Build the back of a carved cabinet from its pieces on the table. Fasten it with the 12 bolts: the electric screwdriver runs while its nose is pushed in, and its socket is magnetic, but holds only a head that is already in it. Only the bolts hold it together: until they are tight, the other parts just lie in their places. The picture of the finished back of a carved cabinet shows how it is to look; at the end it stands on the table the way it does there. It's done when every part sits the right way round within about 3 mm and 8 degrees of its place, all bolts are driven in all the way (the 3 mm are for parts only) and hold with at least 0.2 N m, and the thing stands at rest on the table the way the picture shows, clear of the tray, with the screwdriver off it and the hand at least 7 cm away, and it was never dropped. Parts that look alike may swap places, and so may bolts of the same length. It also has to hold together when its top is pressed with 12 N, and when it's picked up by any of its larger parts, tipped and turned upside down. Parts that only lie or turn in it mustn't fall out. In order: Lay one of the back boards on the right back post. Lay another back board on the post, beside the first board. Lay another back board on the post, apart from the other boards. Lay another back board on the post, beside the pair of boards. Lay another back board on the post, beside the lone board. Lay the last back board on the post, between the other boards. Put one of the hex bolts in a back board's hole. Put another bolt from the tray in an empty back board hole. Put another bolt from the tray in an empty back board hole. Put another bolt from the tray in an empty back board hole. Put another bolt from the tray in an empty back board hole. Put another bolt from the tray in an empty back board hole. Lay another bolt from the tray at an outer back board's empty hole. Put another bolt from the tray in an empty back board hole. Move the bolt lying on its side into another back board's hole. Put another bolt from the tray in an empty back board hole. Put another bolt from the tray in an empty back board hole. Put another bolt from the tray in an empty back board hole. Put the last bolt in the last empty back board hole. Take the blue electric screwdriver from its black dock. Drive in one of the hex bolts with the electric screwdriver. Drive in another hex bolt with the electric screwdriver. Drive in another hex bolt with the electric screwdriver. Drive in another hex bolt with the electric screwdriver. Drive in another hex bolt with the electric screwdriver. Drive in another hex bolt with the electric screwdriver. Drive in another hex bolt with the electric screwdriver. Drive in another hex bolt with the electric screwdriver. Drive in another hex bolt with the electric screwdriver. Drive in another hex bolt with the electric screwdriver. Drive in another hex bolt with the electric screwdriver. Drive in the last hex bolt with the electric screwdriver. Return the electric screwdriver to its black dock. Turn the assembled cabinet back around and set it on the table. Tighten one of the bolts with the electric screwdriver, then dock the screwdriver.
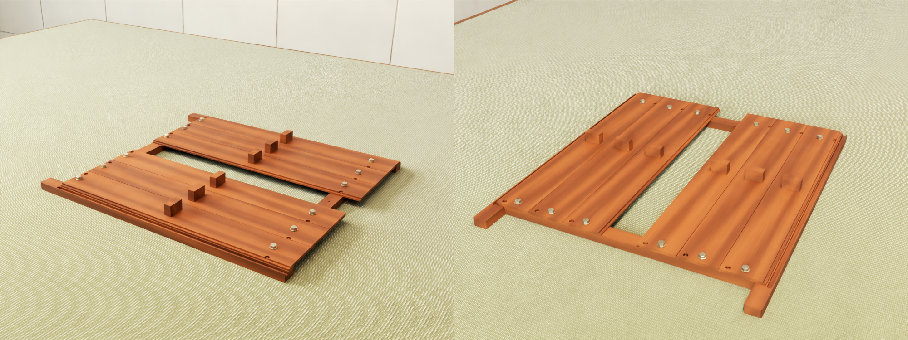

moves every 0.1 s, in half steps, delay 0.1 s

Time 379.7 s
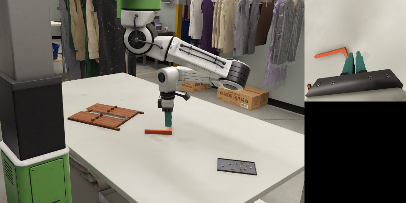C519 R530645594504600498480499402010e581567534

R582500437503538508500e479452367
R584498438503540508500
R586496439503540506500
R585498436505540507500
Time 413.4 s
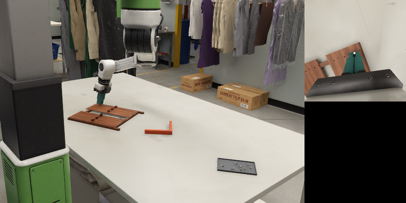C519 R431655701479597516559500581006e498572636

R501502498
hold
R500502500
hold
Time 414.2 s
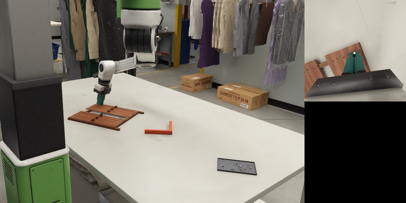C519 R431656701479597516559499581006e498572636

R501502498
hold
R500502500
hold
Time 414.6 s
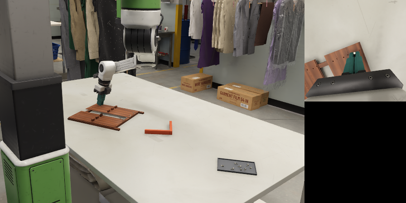C519 R431657701479597516559500581006e498573636

R500502500
hold
hold
hold
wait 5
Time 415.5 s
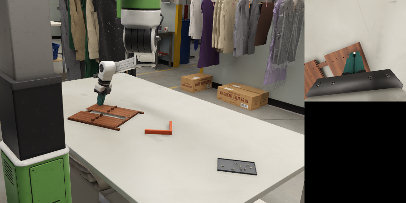C519 R431657701479597516559500581006e498573636

hold
hold
hold
hold
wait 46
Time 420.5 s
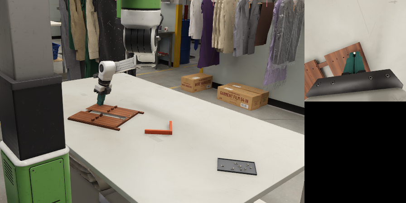C519 R431657701479597516559500581006e498573636

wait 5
R501502498500500500514
R501502498500500500504
hold
hold
hold
hold
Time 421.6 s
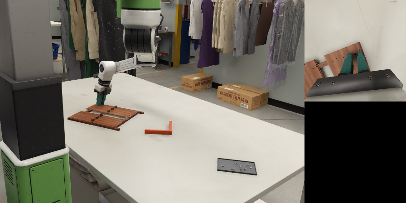C519 R431657701479597516559500581010e498573636

R498500499
R498494499
R499486497
R505476494500502500500
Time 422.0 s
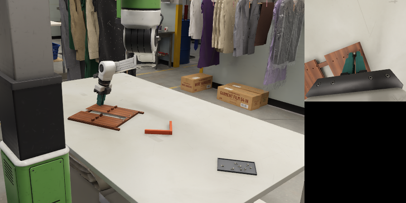C519 R431656700479597516559500581010e499572636

R515470485498510499500
R527466469498520499500
R542468450496530498500
R558476436496540495500
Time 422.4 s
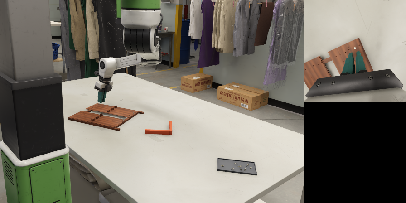C519 R435650695481597517567500574010e510567636

R566484426496548495500
R570490421495552497500
R572492418492552498500
R575494417490552497500
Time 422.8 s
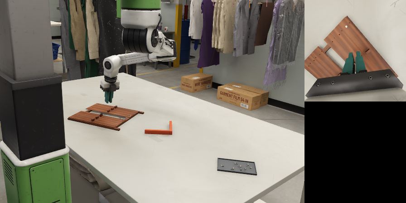C519 R450646680490598519589500546010e528563632

R575496417493554496500
R573496416492552498500
R572494413492552498500
R574496414492554498500
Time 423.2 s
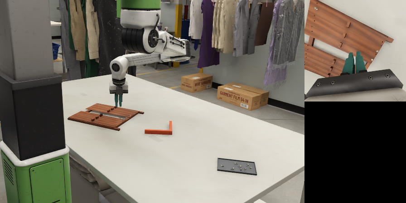C519 R466645661498599516600500509010e543562625

R573496416491554500500
R572494418493552501500
R569496419493552501500
R570498417492552503500
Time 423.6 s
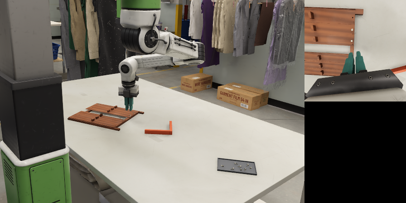C519 R481644643503599511595500470010e557564612

R571500415492552503500
R573500416494552503500
R571500420494552503500
R570500421494552503500
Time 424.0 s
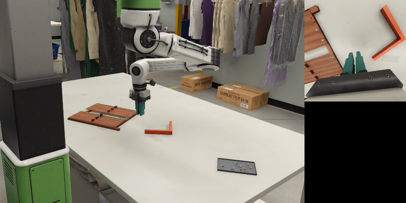C519 R495644627504600506580501440010e568566597

R569500423494552503500
R568500421495552504500
R569500419495550504500
R570500421497550505500
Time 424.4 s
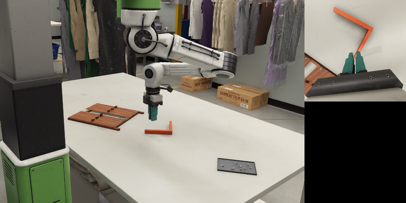C519 R510644610502600501550500414010e579567571

R572502422497550505500
R569504419497550505500
R568504416499550506500
R566502421499550506500
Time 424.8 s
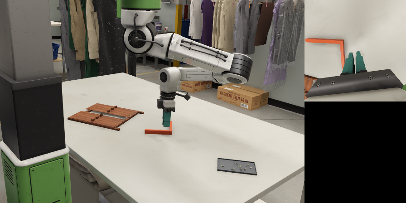C519 R527645591497600499510500400010e581560528

R565500423499550506500
R566502424501550507500e451454369
R570502421502552505500
R573500421502552505500
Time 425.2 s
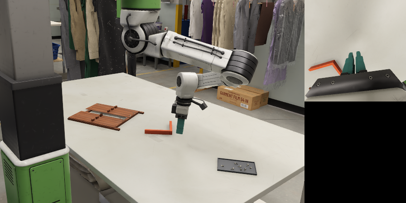C519 R541645574492600502472500404010e571551499

R572500418502550505500
R569500419502548505500
R567502422504548505500
R567506422504550505500
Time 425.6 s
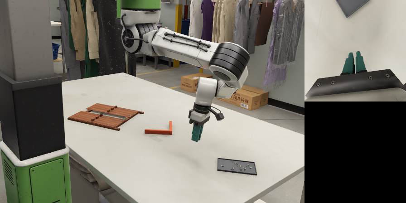C519 R556645557489599507438499421010e555544480

R564508425504548505500
R556510435504542502500
R547510448504534502500
R530510464502522501500
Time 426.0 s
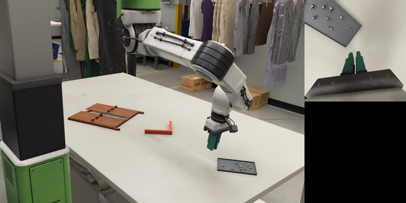C519 R568647543490599513417499444010e545544472

R516508477500512500500
R507504490500506500500
hold
hold
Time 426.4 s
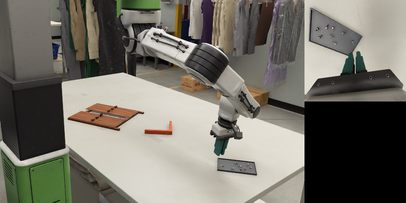C519 R573648538491598515411499454010e541545470

hold
hold
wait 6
R500500500504500502500
R503504499508500502500
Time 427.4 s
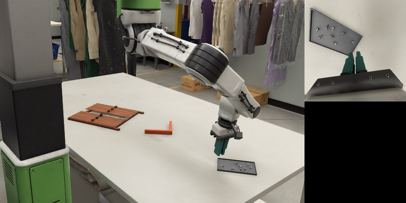C519 R573648538491598516411499454010e542545470

R502508496516500508500
R501510494524500515500
R504512493534500518500
R506514492541500521500
